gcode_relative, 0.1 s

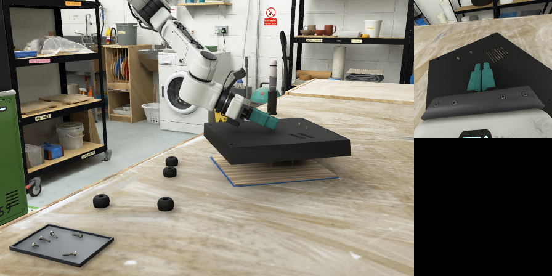R 765 257 124, 86 32 -39, 35 -94 0, 6. Base. Camera 1128 -801 375, -45 85 -26, 88 47 0

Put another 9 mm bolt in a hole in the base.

G91 G1 X0.4 Y-0.4 Z-0.2 A0.0 B0.0 C0.0 S0.4
